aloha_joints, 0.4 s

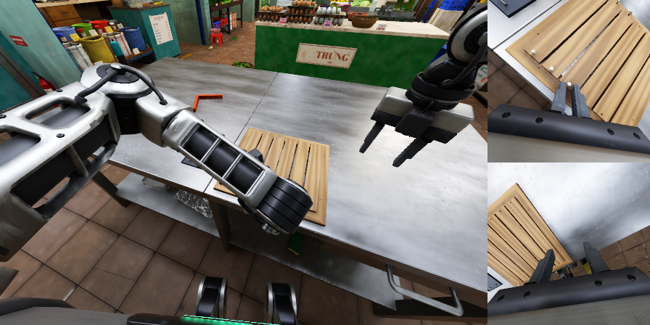R joints 87 62 -72 114 -85 105 -93, 391 -269 930, 0 0 -100, -57 -82 0, 54. L joints 89 1 -109 118 -128 96 -44, 353 -24 800, 58 8 -81, 23 -97 7, 12. Torso joints 312. Base. Head 4 48. Camera 118 6 1183, 66 5 -75, 8 -100 0
[1.555, 0.023, -1.904, 2.065, -2.242, 1.678, -0.770, 0.11, 1.516, 1.087, -1.250, 1.993, -1.479, 1.835, -1.619, 0.49, 0.312, 0.000, 0.000, 0.000, 0.077, 0.844]

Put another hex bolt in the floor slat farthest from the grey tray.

[1.584, 0.028, -1.864, 2.095, -2.199, 1.705, -0.771, 0.11, 1.516, 1.087, -1.250, 1.993, -1.479, 1.835, -1.618, 0.49, 0.312, 0.000, 0.000, 0.000, 0.074, 0.844]
